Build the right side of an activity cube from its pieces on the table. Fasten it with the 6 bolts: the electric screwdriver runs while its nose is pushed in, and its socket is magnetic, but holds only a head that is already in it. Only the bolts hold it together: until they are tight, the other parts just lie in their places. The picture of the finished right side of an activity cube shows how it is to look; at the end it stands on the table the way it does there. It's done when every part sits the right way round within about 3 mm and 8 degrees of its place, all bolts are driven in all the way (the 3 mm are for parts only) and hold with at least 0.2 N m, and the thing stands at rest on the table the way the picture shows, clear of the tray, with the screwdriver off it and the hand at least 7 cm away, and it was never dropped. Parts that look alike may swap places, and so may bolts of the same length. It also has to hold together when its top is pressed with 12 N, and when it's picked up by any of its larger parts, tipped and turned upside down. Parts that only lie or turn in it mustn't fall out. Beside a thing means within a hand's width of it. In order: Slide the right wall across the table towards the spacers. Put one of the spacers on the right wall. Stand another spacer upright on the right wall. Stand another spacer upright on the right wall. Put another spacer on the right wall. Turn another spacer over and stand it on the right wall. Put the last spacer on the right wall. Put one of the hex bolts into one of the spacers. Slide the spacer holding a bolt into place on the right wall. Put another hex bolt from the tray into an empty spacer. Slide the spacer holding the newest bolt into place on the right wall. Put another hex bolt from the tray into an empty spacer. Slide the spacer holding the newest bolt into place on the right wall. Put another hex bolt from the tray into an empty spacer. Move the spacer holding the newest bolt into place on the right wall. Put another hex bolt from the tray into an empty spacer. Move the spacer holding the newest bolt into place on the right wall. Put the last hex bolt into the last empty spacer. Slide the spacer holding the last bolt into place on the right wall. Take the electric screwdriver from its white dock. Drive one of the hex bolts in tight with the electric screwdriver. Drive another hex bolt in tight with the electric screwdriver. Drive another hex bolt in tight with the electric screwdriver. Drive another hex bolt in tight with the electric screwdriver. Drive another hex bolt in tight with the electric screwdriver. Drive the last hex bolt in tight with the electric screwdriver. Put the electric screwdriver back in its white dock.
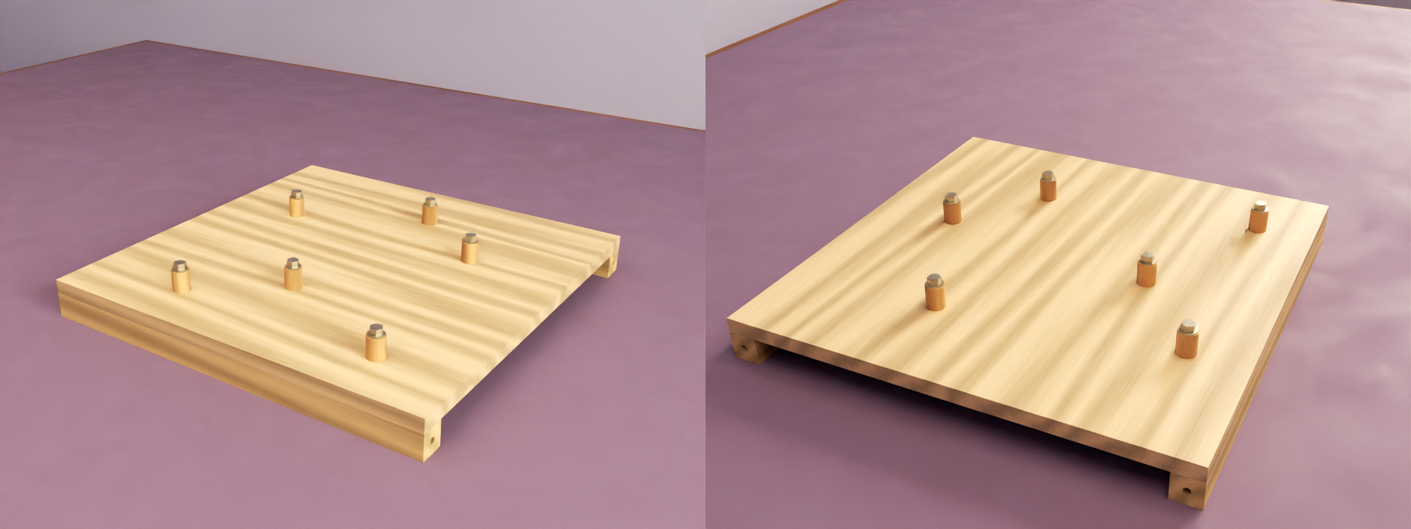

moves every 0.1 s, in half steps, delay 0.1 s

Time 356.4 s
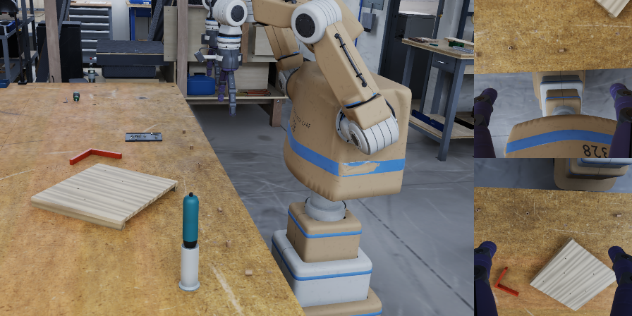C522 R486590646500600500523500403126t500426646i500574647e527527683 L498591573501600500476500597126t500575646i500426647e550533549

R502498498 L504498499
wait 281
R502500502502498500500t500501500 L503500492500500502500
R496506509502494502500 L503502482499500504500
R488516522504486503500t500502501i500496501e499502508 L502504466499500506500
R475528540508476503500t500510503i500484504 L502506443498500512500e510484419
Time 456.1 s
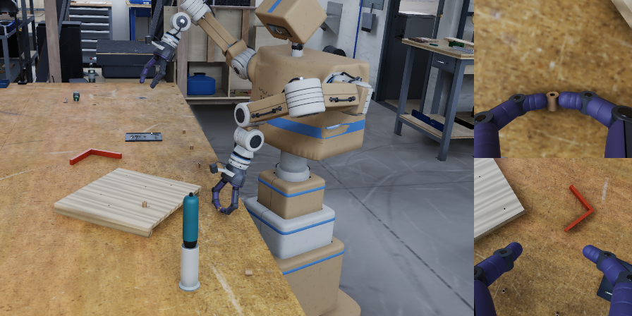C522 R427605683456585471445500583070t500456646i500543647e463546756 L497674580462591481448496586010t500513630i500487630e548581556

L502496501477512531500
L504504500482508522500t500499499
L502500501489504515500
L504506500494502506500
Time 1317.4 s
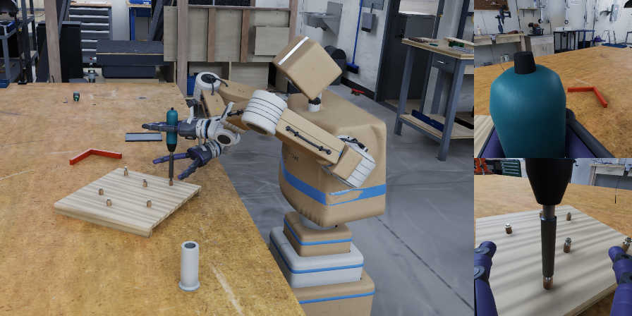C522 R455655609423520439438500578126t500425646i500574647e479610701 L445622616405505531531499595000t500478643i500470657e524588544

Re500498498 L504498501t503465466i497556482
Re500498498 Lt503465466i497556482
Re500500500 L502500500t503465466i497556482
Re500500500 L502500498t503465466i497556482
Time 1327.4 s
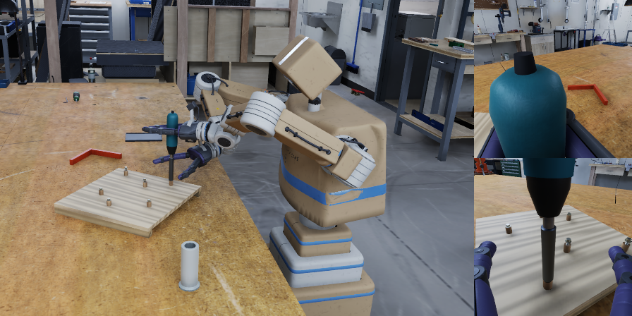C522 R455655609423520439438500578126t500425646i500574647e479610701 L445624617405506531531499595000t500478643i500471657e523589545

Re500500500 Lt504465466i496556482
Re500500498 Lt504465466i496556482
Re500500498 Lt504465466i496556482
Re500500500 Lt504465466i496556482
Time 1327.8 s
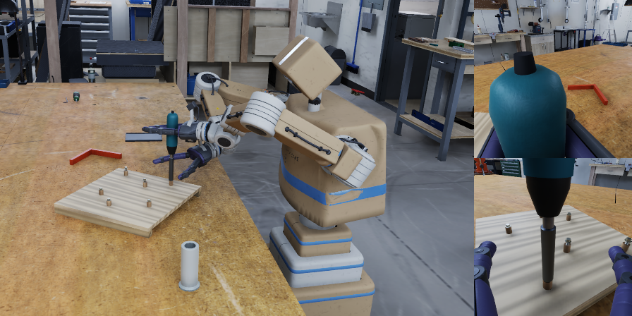C522 R455655609423520439438500578126t500425646i500574647e479610701 L445624617405506531531499595000t500478643i500470657e523589545

Re500500500 Lt504465466i496556482
Re500498500 Lt504465466i496556482
Re500498498 Lt504465466i496556482
Re500498498 Lt504465466i496556482
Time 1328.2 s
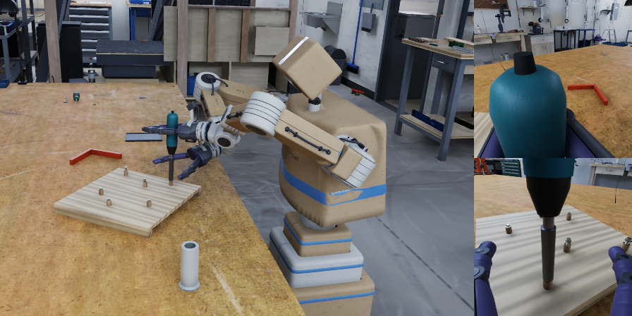C522 R455655610423520439438501578126t500425646i500574647e479610701 L445624617405506531531499595000t500478643i500470657e523589545

Re500498498 Lt504465466i496556482
Re500500500 Lt504465466i496556482
Re500500500 Lt504465466i496556482
Re500500500 Lt504465466i496556482
Re500500498 Lt504465466i496556482
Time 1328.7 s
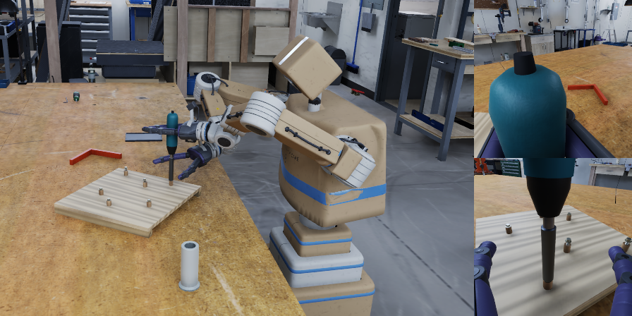C522 R455655609423520439438500578126t500425646i500574647e479610701 L445624617405506531531499595000t500478643i500470657e523589545

Re500500498 Lt504465466i496556482
Re500500500 Lt504465466i496556482
Re500500500 Lt504465466i496556482
Re500498500 Lt504465466i496556482
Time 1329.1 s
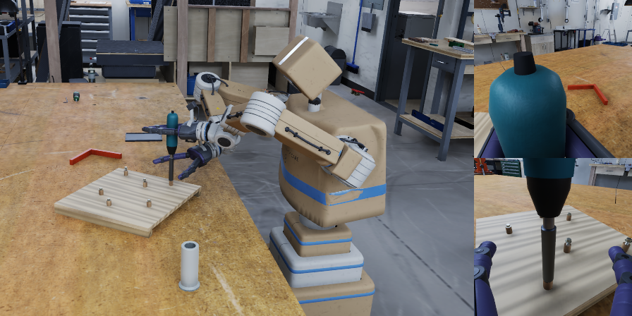C522 R455655609423520439438500578126t500425646i500574647e479610701 L445624617405506531531499595000t500478643i500470657e523589545

Re500498498 Lt504465466i496556482
Re500498498 Lt504465466i496556482
Re500498498 Lt504465466i496556482
Re500500500 Lt504465466i496556482
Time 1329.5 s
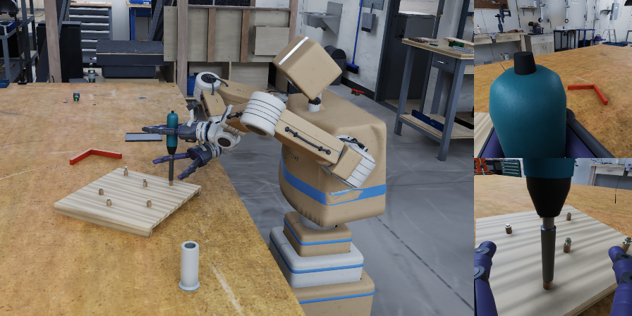C522 R455655609423520439438501578126t500425646i500574647e479610701 L445624617405506531531499595000t500478643i500470657e523589545

Re500500500 Lt504465466i496556482
Re500500500 Lt504465466i496556482
Re500498500 Lt504465466i496556482
Re500498498 Lt504465466i496555482
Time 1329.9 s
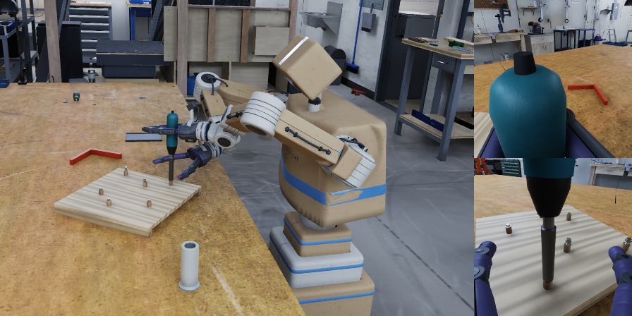C522 R455655609423520439438500578126t500425646i500574647e479610701 L445624617405506531531499595000t500478643i500470657e523589545

Re500498498 Lt504465466i496555482
Re500500500 Lt504465466i496555483
Re500500500 Lt504465466i496555483
Re500500500 L502492500t504465466i496555483
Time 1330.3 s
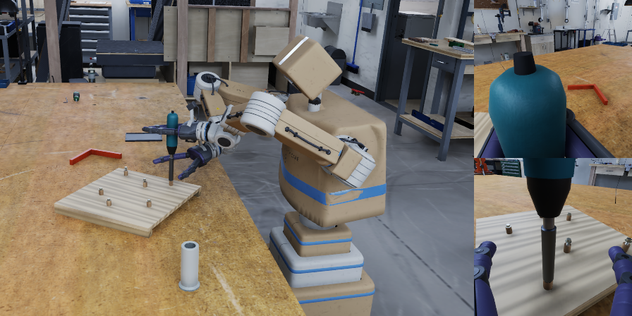C522 R455655609423520439438501578126t500425646i500574647e479610701 L445624617405506531531499595000t500478643i500470657e523589545

Re500500498 L504488499t504465466i496555483
Re500500498 L504482499t504465466i496556483
Re500498498 L502478498t504465466i496556483
Re500498500 L502468500t504465466i496556483
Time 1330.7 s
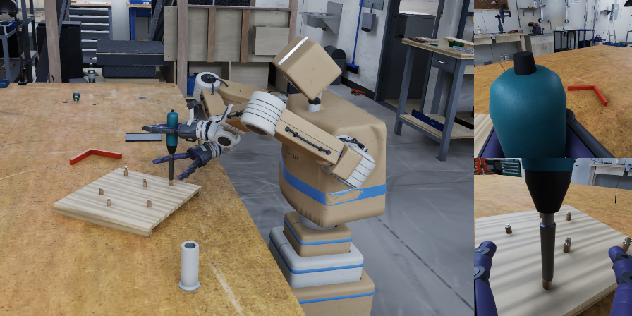C522 R455655609423520439438500578126t500425646i500574647e479610701 L445622617405506531531499595000t500477643i500470658e523588544

Re500500500 L502460498t504465466i496556482
Re500500500 L504462501t504465466i496556482
Re500498498 L504472499t504465466i496556482
Re500498498 L502482498t504465466i496556482
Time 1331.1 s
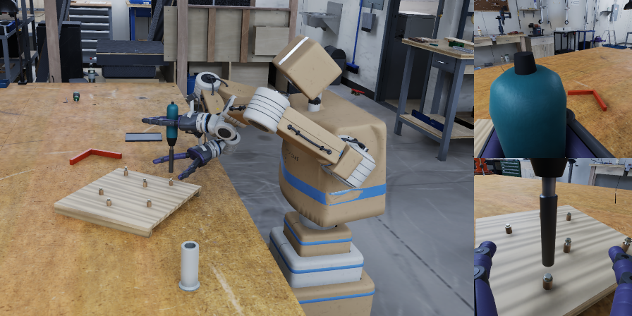C522 R455655609423520439438500578126t500425646i500574647e479610701 L445616617405506531531499595000t500478643i500470657e525586544

Re500500500 L502490498t504465466i496556482
Re500500500 Lt504465466i496556482
Re500500500 Lt504465466i496556482
Re500498498 Lt504465466i496556482
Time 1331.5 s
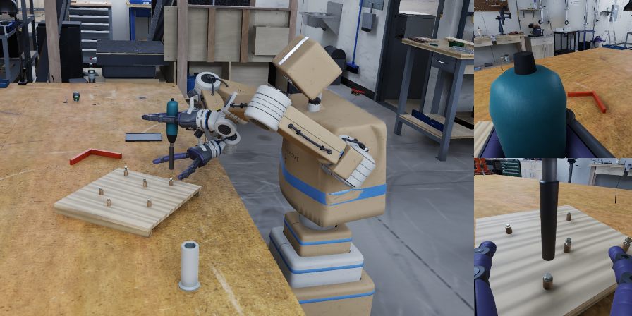C522 R455655610423520439438501578126t500425646i500574647e479610701 L445615617405506531531499595000t500478643i500470657e525585544

Re500500498 Lt504465466i496556482
Re500500498 Lt504465466i496556482
Re500500500 Lt504465466i496556482
Re500500500 Lt504465466i496556482
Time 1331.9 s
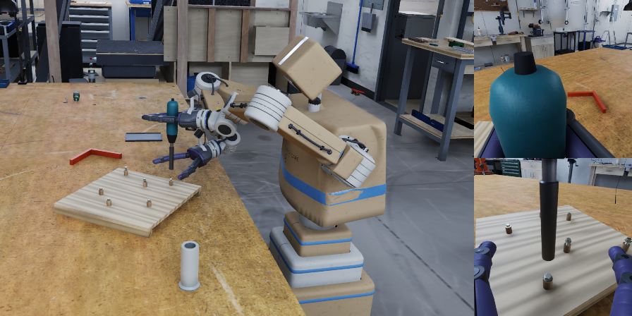C522 R455655609423520439438500578126t500425646i500574647e479610701 L445615617405506531531499595000t500478643i500470657e525585544

Re500498500 Lt504465466i496556482
Re500498498 Lt504465466i496556482
Re500498498 Lt504465466i496556481
Re500500500 Lt504465466i496556481
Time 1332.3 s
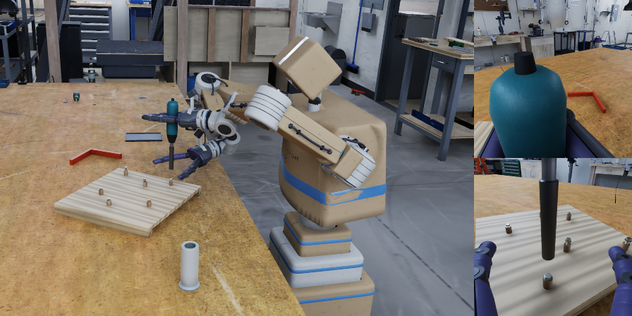C522 R455655609423520439438500578126t500425646i500574647e479610701 L445615617405506531531499595000t500478643i500470657e525585544

Re500500500 Lt504465466i496556481
Re500500500 Lt504465466i496556482
Re500498498 Lt504465466i496556482
Re500500498 Lt504465466i496556482
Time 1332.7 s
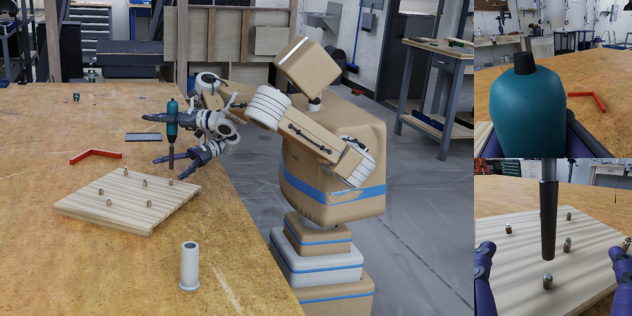C522 R455655609423520439438500578126t500425646i500574647e479610701 L445615617405506531531499595000t500478643i500470657e525585544

Re500500498 Lt504465466i496556482
Re500500500 Lt504465466i496556482
Re500500500 Lt504465466i496556482
Re500498500 Lt504465466i496556482
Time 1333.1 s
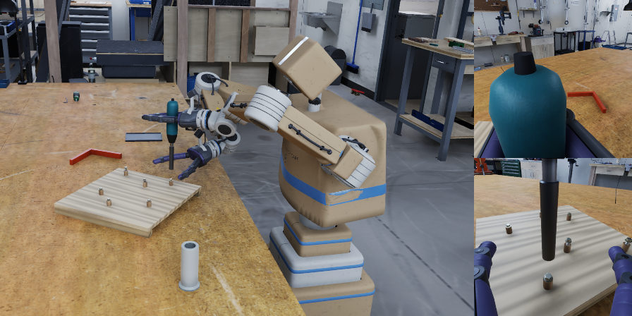C522 R455655609423520439438500578126t500425646i500574647e479610701 L445615617405506531531499595000t500478643i500470657e525585544

Re500498498 Lt504465466i496556482
Re500498498 Lt504465466i496556482
Re500500500 Lt504465466i496556482
Re500500500 Lt504465466i496556482
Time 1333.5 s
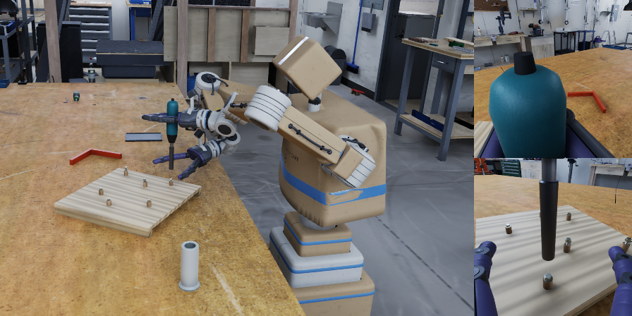C522 R455655609423520439438500578126t500425646i500574647e479610701 L445615617405506531531499595000t500478643i500470657e525585544

Re500500500 Lt504465466i496556482
Re500498498 Lt504465466i496556482
Re500498498 Lt504465466i496556482
Re500498498 Lt504465466i496556482
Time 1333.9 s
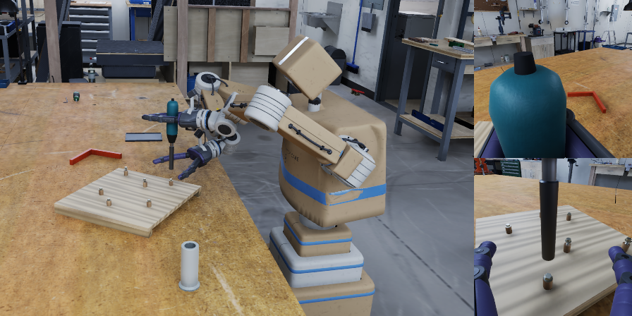C522 R455655609423520439438500578126t500425646i500574647e479610701 L445615617405506531531499595000t500478643i500470657e525585544

Re500500500 Lt504465466i496556482
Re500500500 Lt504465466i496556482
Re500500500 Lt504465466i496556482
Re500500500 Lt504465466i496556482
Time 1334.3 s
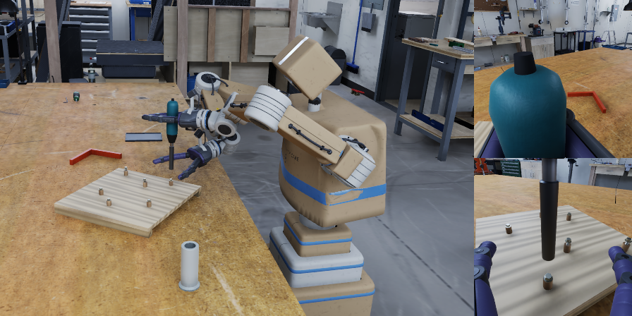C522 R455655609423520439438500578126t500425646i500574647e479610701 L445615617405506531531499595000t500478643i500470657e525585544

Re500500500 Lt504465466i496556482
Re500498498 Lt504465466i496556482
Re500498498 Lt504465466i496556482
Re500500498 Lt504465466i496556482
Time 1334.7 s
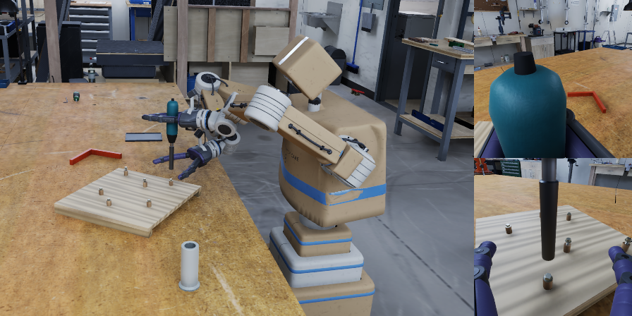C522 R455655610423520439438500578126t500425646i500574647e479610701 L445615617405506531531499595000t500478643i500470657e525585544

Re500500500 Lt504465466i496556482
Re500500500 Lt504465466i496555482
Re500500500 Lt504465466i496555482
Re500500498 Lt504465466i496555483
